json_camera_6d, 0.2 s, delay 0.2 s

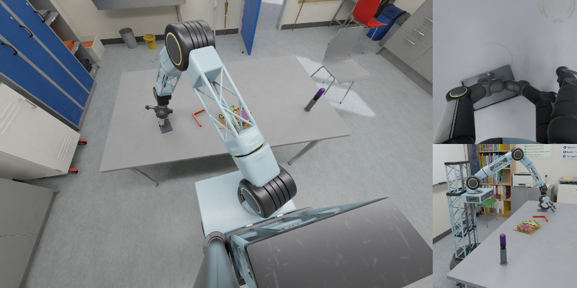R -392 -166 1067, -31 44 85, -5 -89 45, 0, tips 0 -12 158, 30 108 169, 0 9 160, -30 108 169. Base. Camera 875, 0 -48 -88
{"arm": {"position": [-0.392, -0.166, 1.067], "rotation": [-0.951, -0.098, -0.294, -0.046, -0.893, 0.447], "gripper": 0.000, "thumb": [0.000, -0.012, 0.158], "index": [0.030, 0.108, 0.169], "middle": [0.000, 0.009, 0.160], "ring": [-0.030, 0.108, 0.169]}, "base": [0.000, 0.000, 0.000]}

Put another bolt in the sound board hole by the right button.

{"arm": {"position": [-0.379, -0.174, 1.062], "rotation": [-0.956, -0.132, -0.261, -0.004, -0.887, 0.462], "gripper": 0.000, "thumb": [0.000, -0.011, 0.157], "index": [0.030, 0.110, 0.168], "middle": [0.000, 0.006, 0.159], "ring": [-0.030, 0.111, 0.168]}, "base": [0.000, 0.000, 0.000]}
